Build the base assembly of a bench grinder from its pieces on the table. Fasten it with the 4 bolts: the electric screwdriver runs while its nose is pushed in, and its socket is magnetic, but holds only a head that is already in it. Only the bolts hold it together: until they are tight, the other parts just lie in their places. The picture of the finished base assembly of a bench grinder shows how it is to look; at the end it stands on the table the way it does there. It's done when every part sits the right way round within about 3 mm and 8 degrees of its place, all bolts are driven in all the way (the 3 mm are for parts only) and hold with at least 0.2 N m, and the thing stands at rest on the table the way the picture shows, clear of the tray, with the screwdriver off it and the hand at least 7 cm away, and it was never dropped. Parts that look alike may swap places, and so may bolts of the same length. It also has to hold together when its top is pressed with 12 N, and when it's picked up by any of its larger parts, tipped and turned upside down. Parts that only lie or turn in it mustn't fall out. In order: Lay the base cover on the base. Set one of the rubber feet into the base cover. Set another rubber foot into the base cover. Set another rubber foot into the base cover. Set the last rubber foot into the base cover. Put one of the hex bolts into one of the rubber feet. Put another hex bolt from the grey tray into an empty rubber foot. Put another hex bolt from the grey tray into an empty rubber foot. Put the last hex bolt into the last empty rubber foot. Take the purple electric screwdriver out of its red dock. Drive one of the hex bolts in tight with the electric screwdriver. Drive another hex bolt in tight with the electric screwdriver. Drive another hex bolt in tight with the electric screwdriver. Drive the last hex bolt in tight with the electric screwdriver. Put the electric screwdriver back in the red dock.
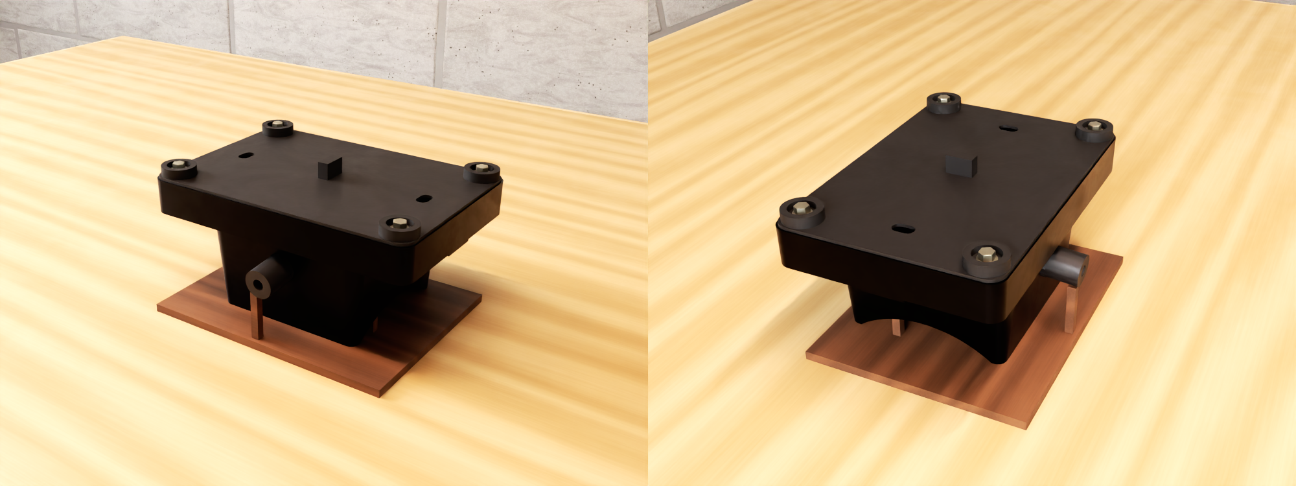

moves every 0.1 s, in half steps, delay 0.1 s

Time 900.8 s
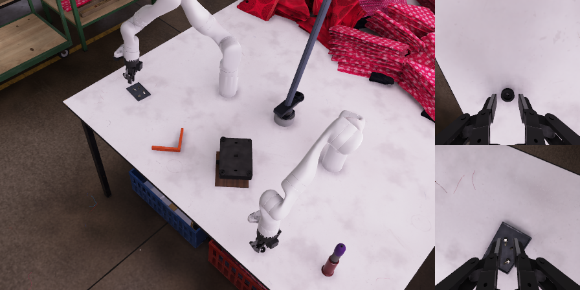C552 R403877655488599498536506593019e461740636 L557887434500600500586500552037e608756467

L500508500
hold
hold
L500500500500500500482
hold
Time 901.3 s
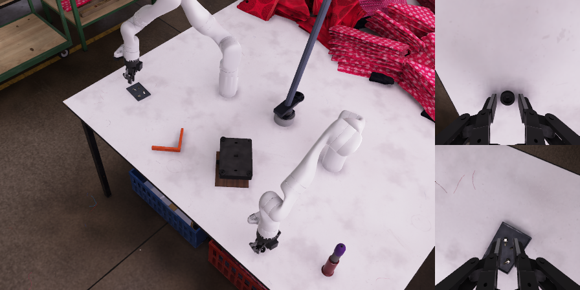C552 R403877655488599498536506593019e461740636 L557889434500600500586500552037e607757467

L500500500
hold
hold
hold
